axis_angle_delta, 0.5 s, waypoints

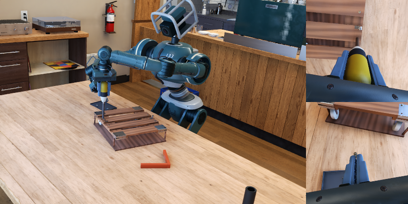R 408 -151 77, 0 74 -68, 97 16 16, 2. L 571 55 215, -1 -2 -100, 92 -38 0, 35. Base. Camera 1506 1363 803, -65 -66 -36, -73 68 8

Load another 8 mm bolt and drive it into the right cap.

right position: 1.2 5.8 1.3; rotation: 0.90 0.37 -0.24 28.1; gripper: 0.0
left position: 0.0 0.0 -0.5; rotation: 0.26 0.87 -0.42 0.3; gripper: 0.0
base: 0.0 0.0 0.0
